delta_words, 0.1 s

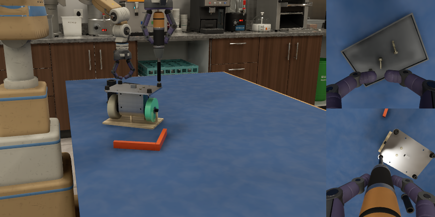R -14 100 1183, 0 100 1, -99 1 -16, 29, tips 0 -23 146, 0 23 146. L -196 336 1706, 0 100 -1, 82 0 58, 11, tips 0 14 130, 0 -14 131. Base. Camera 1139, 0 27 96, 100 0 0

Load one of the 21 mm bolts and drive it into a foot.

R right 1 up 1 away 2 close 15t500524490i500466483 L right 0 close 1t500500500i500500501
